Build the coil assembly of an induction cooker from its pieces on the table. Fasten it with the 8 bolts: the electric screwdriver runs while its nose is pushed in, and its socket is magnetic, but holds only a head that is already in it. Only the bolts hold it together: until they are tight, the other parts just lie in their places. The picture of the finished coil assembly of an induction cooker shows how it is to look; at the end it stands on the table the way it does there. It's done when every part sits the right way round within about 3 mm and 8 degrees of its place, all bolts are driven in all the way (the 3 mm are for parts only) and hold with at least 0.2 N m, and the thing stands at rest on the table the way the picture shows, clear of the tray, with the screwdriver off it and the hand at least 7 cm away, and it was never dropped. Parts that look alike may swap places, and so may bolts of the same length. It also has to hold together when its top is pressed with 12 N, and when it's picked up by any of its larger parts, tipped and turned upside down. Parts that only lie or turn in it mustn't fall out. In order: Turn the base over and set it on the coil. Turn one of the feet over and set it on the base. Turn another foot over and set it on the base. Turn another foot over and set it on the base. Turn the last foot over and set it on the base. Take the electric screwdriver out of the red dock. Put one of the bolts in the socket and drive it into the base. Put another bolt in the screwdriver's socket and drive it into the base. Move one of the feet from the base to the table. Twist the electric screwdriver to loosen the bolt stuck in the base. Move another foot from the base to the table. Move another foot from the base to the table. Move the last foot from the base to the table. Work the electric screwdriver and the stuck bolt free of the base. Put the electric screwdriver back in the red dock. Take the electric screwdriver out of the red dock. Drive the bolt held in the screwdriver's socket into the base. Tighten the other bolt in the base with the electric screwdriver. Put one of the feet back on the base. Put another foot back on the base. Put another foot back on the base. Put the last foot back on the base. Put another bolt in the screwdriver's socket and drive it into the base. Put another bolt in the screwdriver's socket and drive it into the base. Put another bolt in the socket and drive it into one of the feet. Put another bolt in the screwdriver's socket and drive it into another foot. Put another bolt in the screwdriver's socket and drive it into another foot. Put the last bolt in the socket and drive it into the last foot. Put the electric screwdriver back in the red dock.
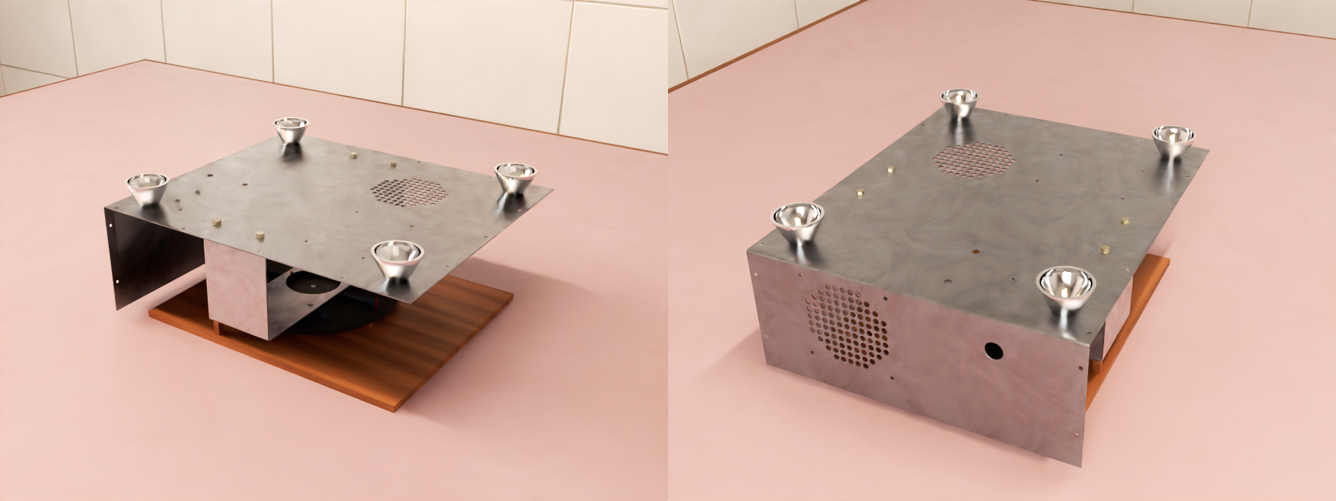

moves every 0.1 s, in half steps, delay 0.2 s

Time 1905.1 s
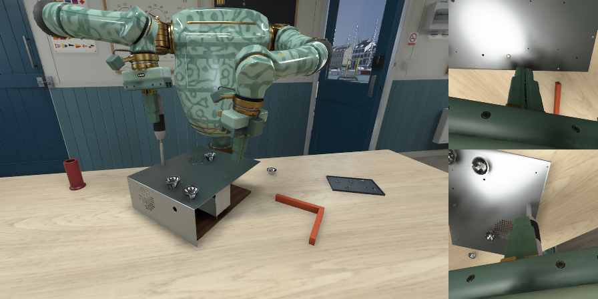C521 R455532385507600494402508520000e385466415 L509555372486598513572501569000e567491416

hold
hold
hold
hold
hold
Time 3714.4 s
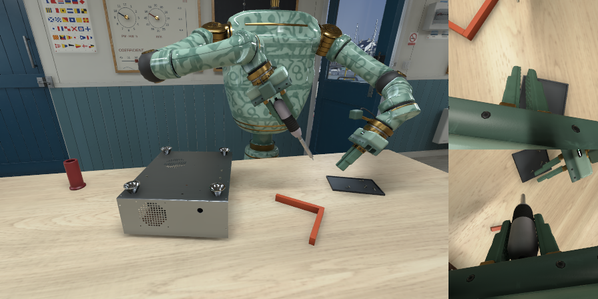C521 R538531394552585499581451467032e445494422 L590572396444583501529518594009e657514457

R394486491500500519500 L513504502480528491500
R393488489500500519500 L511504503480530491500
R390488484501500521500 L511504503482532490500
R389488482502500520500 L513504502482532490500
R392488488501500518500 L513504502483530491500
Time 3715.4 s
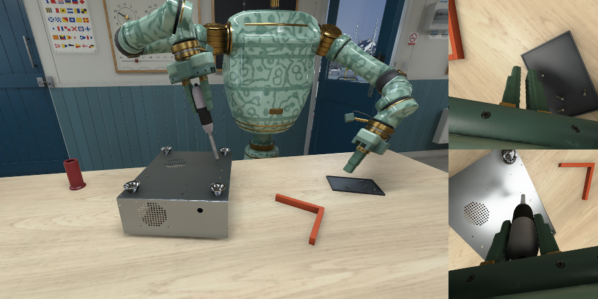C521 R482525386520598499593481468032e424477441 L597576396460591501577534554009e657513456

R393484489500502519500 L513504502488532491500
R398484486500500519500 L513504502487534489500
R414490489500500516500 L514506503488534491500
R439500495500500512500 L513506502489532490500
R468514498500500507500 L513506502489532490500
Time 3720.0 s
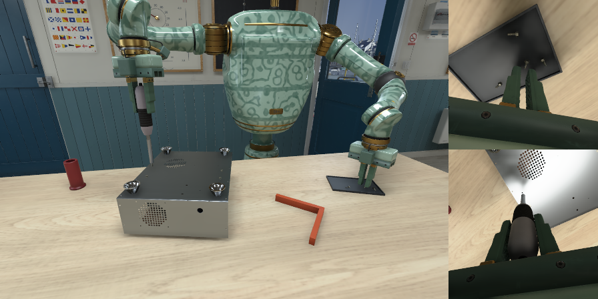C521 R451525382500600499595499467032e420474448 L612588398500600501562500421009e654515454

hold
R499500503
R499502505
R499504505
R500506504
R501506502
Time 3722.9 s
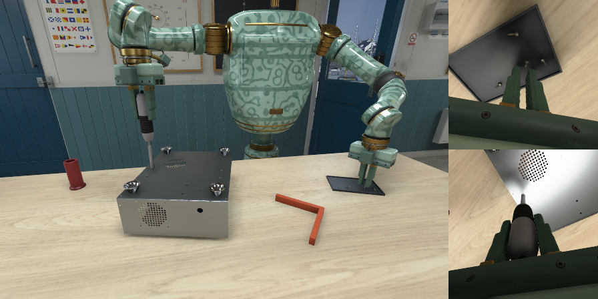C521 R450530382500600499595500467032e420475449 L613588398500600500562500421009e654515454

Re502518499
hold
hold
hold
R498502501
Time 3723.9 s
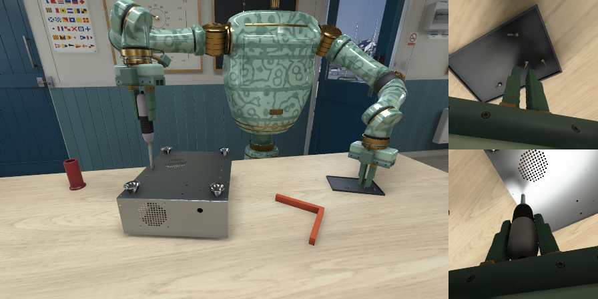C521 R451530383500600499595500467032e420477449 L612588398500600500562500421009e654515454

R498508501
hold
hold
R498508501
hold
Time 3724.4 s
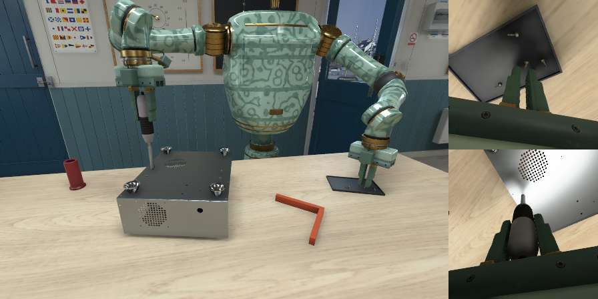C521 R451530382500600499595500467032e420477449 L613588398500600500562500421009e654515454

R499508503
hold
R498508501
hold
hold
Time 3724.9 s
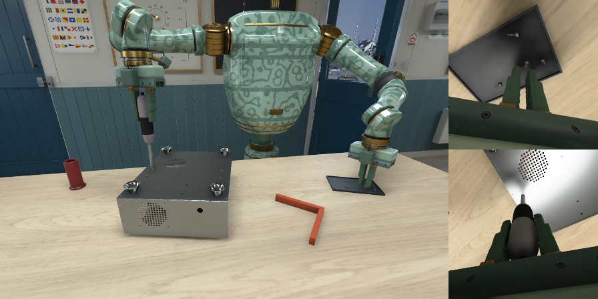C521 R450531383500600499595500467032e420477449 L613588398500600500562500421009e654515454

hold
hold
Re501512502
R498508501
hold
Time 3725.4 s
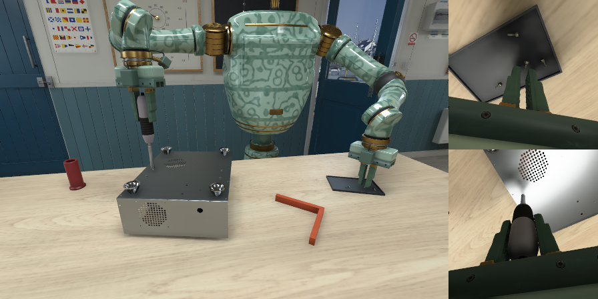C521 R451531382500600499595500467032e420478449 L613588398500600500562500421009e654515454

hold
R498508501
R499510503
hold
R498508501
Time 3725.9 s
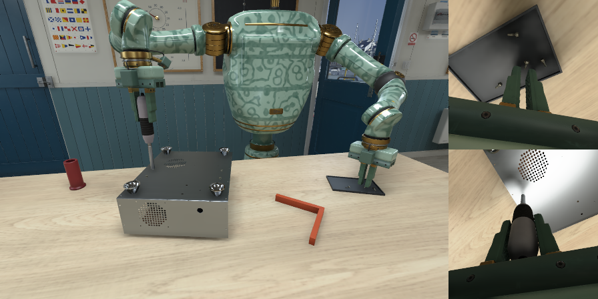C521 R451531383500600499595500467032e420479449 L613588398500600500562500421009e654515454

hold
hold
R498510501
L500502500
L499508498
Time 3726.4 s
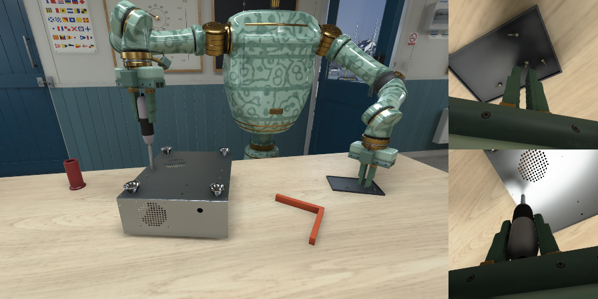C521 R450531383500600499594500467032e420479449 L613588398500600500562500421009e654515454

L499512498
L499512498
L499510498
L500508500
L500506500
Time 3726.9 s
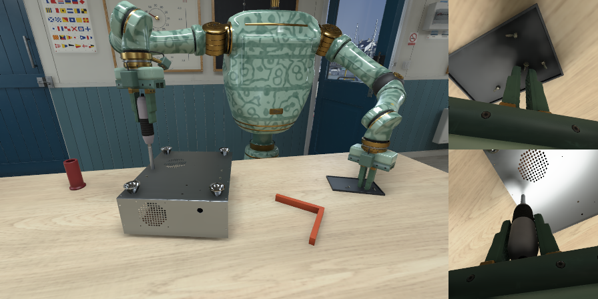C521 R450531383500600499594500467032e420479449 L613591397500600501562500421009e652516454

hold
R500510500 L500502500500500500497
hold
L500502500500500500497
hold
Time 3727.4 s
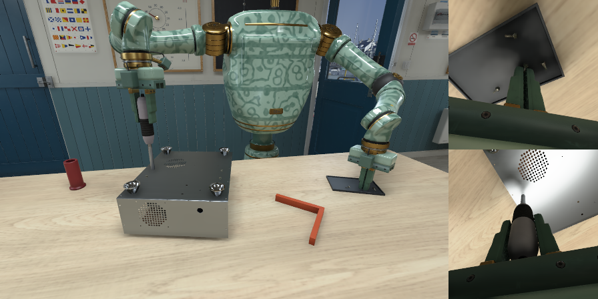C521 R451532382500600499594500467032e420479449 L613591397500600500561500421002e652516454

hold
L498502501502500499506
hold
L498502501500500500500
hold
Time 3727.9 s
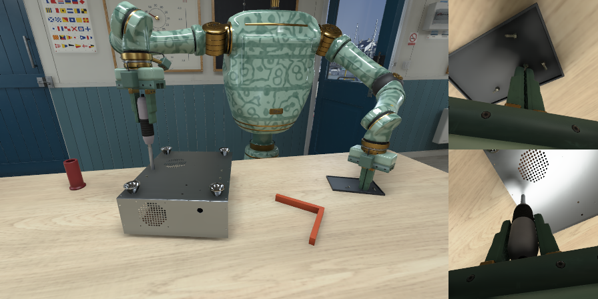C521 R451532382500600499595500467032e420479449 L613591397500600501561500421002e652516454

hold
hold
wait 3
R499510503
hold
hold
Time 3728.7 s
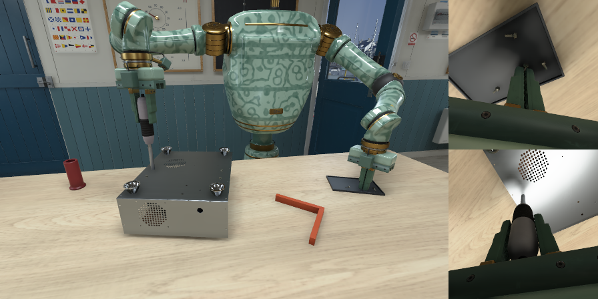C521 R451532383500600499595500467032e420479449 L613591397500600500561500421002e652516454

Le496508505
hold
hold
hold
hold
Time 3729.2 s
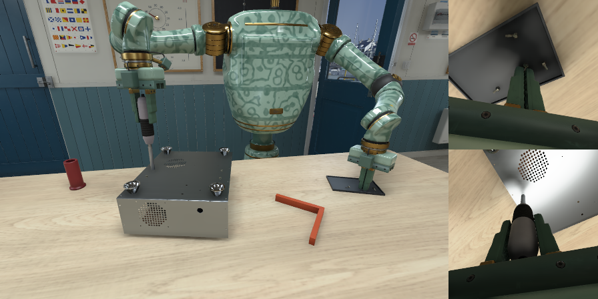C521 R451532383500600498595500467032e420479449 L613591397500600500561500421002e652517455

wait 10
R498506501 L500500500500500500490
R498496501 L500492500
R500482500 L500478500
R500468500 L500464500
R498452501 L501456502
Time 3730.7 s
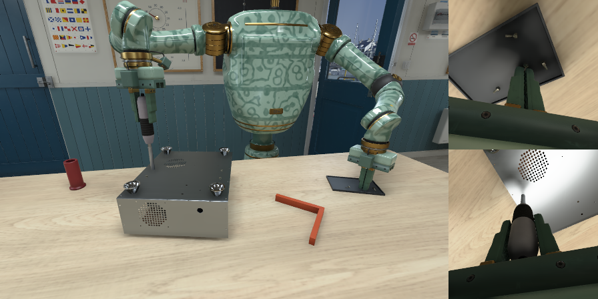C521 R451530382500600499595500467032e420479449 L613589397500600500562500421002e653516455

R501456502 L502462503
R502468499 L500476504
R501484497 L499488503
hold
R499498503
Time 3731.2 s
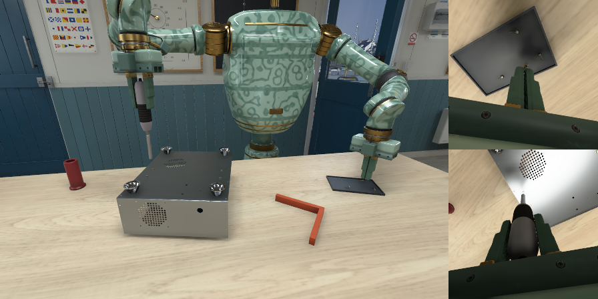C521 R450521382500600499595500467032e420477448 L613581398500600500561500421002e656513454

hold
hold
hold
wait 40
L499498498501498502500
L496498498501492502500
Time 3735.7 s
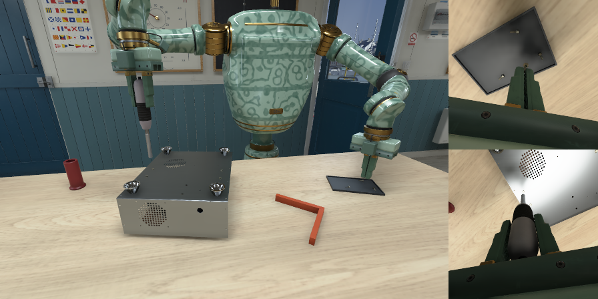C521 R450521382500600499595500467032e420477448 L613581398500600500562500421002e656513454

L493496497500482504500
L491494493501474509500
L490494492502470511500
L489494493504468511500
L489494493504466511500
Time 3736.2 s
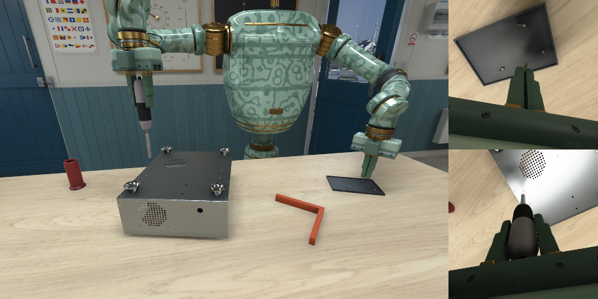C521 R450521382500600499595500467032e420477448 L610580396493600501577506437002e655513454

L488494491504464511500
L487494489506464510500
L487494489506466510500
L487494489506466510500
L489494490508464509500
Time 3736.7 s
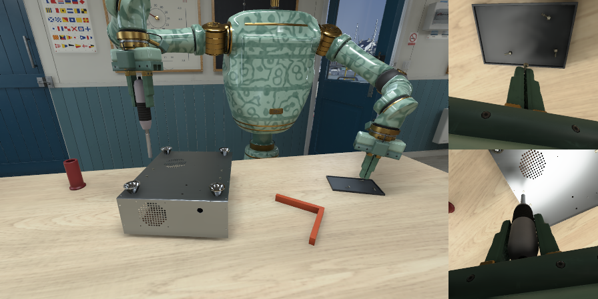C521 R450521382500600499595500467032e420477448 L607579393483599502591516463002e654513453

R508498502499498498500 L489494490509466511500
R519500500498498497500 L488494491509466511500
R540500501499496494500 L488494491509466511500
R563500504497492490500 L488492488511466510500
R583502506495490487500 L489492490512466509500
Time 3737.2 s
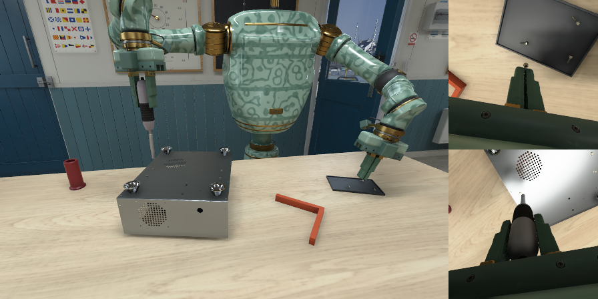C521 R455522382502600499595497469032e421478447 L604577390472596503596528497002e653513451

R597504507495488484500 L488492491512466509500
R604506506494486482500 L488492491512466509500
R605506505492486484500 L489492490513468511500
R604504503492486484500 L488492491513468511500
R606504502491486482500 L487492489515468510500
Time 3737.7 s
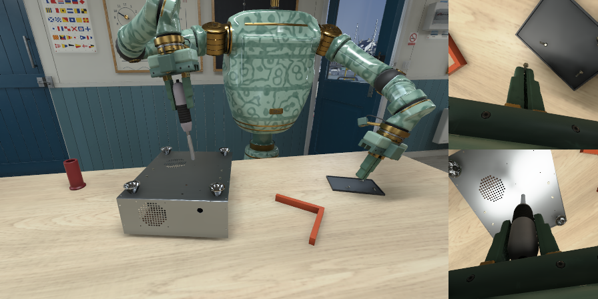C521 R481524384516599494597483481032e425483441 L600576387462593505589534531002e651513450

R607504504491488482500 L488492488515468510500
R608504505492488484500 L488492491517468509500
R606506506491486485500 L489492493517470509500
R610508504490486483500 L489492493517470509500
R611506506490488483500 L488494491518468510500
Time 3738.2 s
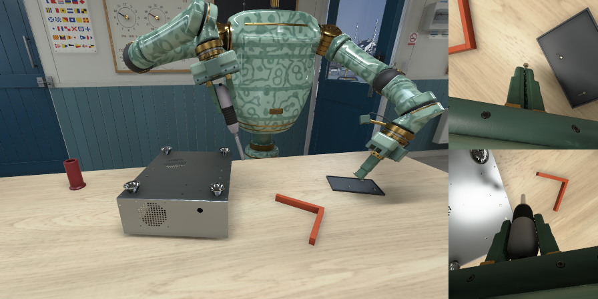C521 R513526385534594489594466496032e435492431 L597573384452587506569534564002e648512448

R611504506489488486500 L489494490520468509500
R608504505488488484500 L488492491520470509500
R605504505488488484500 L488492491520472509500
R603504508488488484500 L487492489521472508500
R599506510488488484500 L485490490523472507500
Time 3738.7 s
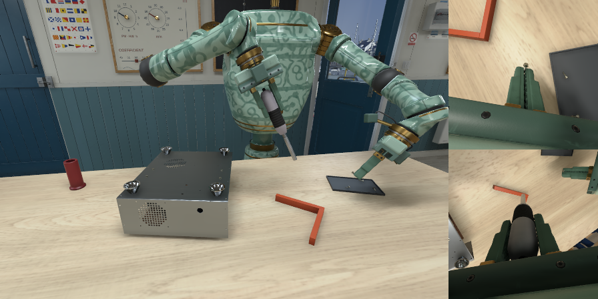C521 R543528387548586485588453511032e451502421 L593572381442582506544524587002e646512446

R591508508489490486500 L488490491521474508500
R579508504490492487500 L490492492519474508500
R557512501493496492500 L491494493515480505500
R531518498496498498500 L493496497511488503500
R512512497 L497496499507494503500
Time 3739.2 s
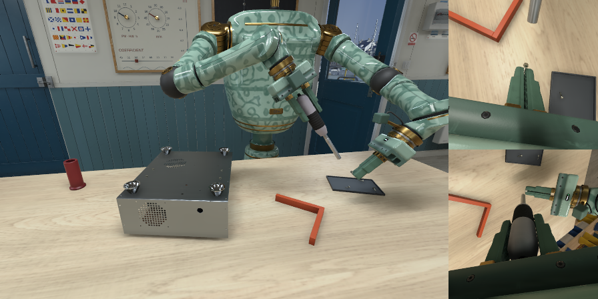C521 R563531388557580483582446520032e466510418 L591570379436577507523510597002e642511443

R502504499
L499500503500500500500
R501498502499500498500
hold
L500498500
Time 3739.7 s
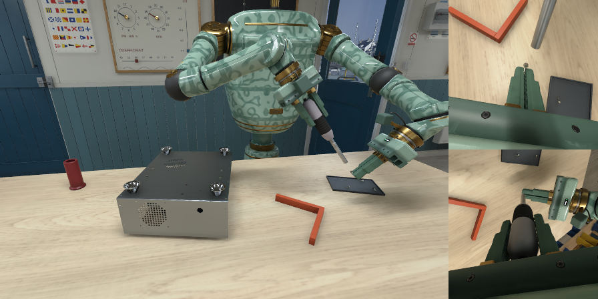C521 R565533387558580482581446521032e467511418 L590570379435576507520508598002e642511443

hold
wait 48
R499502498
R501510495
R505514492
R509512495
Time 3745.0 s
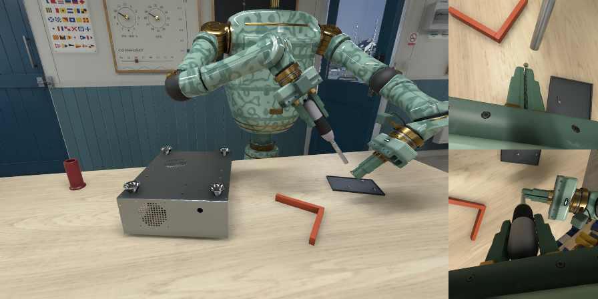C521 R565534387558579482581445521032e467512419 L590570379435576507520508598002e642511443

R510510497
R509508499
R504506500
R503504501
R503502501
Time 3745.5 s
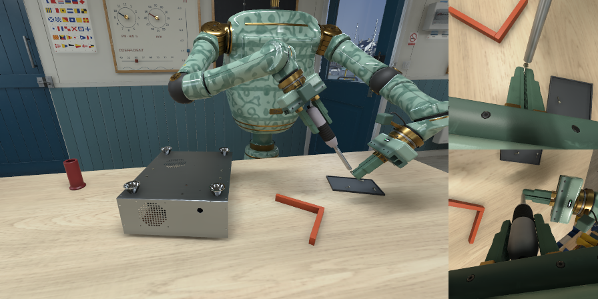C521 R567538385558579482581445521032e469513419 L590570379435576507520508598002e642511443

R503500501
R503500501
R503500501
R503500501
R500500500
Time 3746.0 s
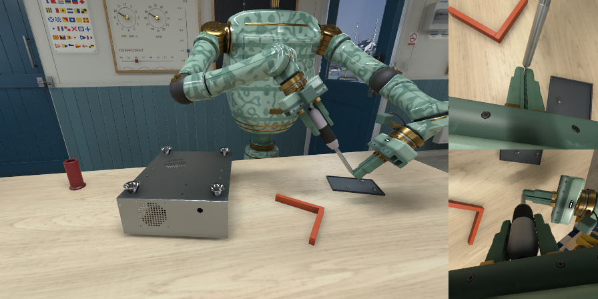C521 R568539385558580482581446521032e470514419 L590570379435576507520508598002e642511443

R500500500
hold
hold
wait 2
Re498494497
hold
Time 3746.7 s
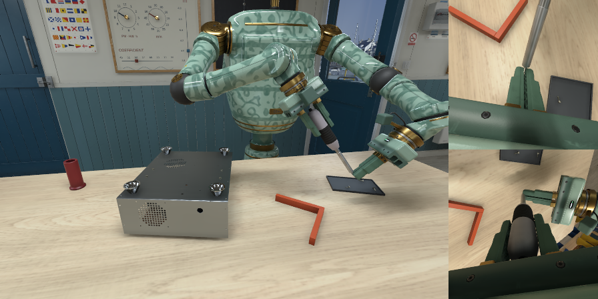C521 R568539385558579482581445521032e470514419 L590570379435576507520508598002e642511443

hold
hold
hold
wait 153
L498498501500500500514
L498498501500500500508
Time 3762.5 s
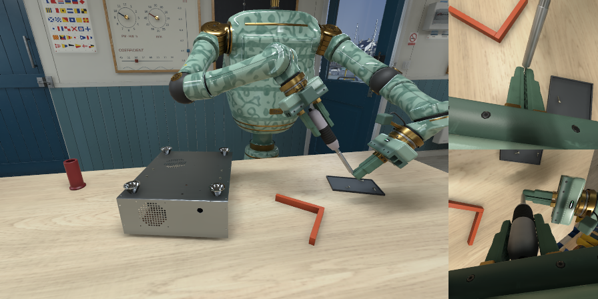C521 R568539385558579482581445521032e470513418 L590570379435576507520508598002e642511443

hold
hold
hold
R495490503 L508496502
R490480506 L517492501497502499500
R475470501501500502500 L521494504491510496503
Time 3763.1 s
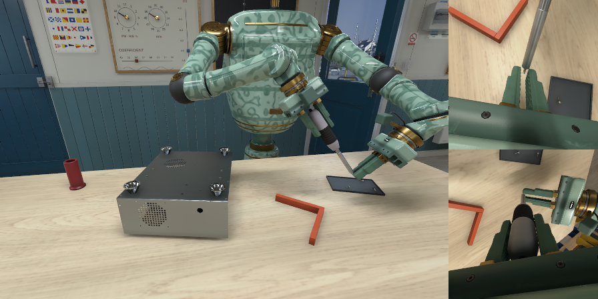C521 R568539385558579482581445521032e470513418 L591570379435576507520507598009e642511443

R458466492501500506500 L523500507485518490503
R436466478504500514500 L521506508481522488496
R421470466507500519500 L520508509481524488500
R412474457506500522500 L519510512480528486500
R408478455506500522500 L520512514480528486500
